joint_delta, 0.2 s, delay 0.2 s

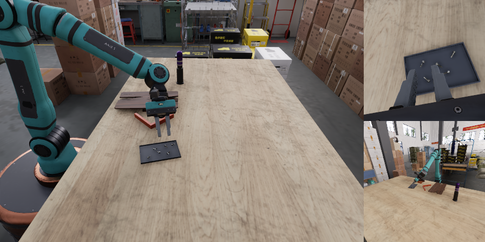R joints 11 2 120 -53 60 -75, 616 -259 67, 4 -70 -71, -100 -5 0, 25. Base. Camera 601 -898 572, 10 81 -58, 99 -14 -1

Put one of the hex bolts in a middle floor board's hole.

R546438610330210395500 B500500500
